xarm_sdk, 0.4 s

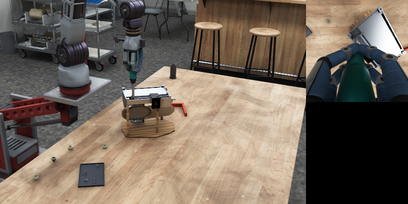R 713 -147 322, 1 2 -100, 0 100 2, 0, tips 21 -3 144, 18 7 145, -18 3 144, -18 -8 145. Base. Camera 1390 -1491 825, -36 84 -40, 91 41 2
arm.set_servo_cartesian([713.1, -147.3, 321.7, 178.9, 0.5, -180.0])
arm.set_gripper_position(0)
arm.move_thumb(20.8, -3.4, 143.6)
arm.move_index(18.4, 7.3, 145.2)
arm.move_middle(-18.4, 3.1, 144.5)
arm.move_ring(-18.4, -7.7, 145.1)
base.move(0.0, 0.0, 0.0)

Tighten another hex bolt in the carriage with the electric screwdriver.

arm.set_servo_cartesian([713.2, -147.4, 320.6, 179.0, 0.5, -180.2])
arm.move_thumb(18.3, 13.7, 133.0)
arm.move_index(18.4, -23.4, 124.4)
arm.move_middle(-18.4, -25.7, 123.4)
arm.move_ring(-18.4, 23.4, 124.8)
base.move(0.0, 0.2, 0.0)
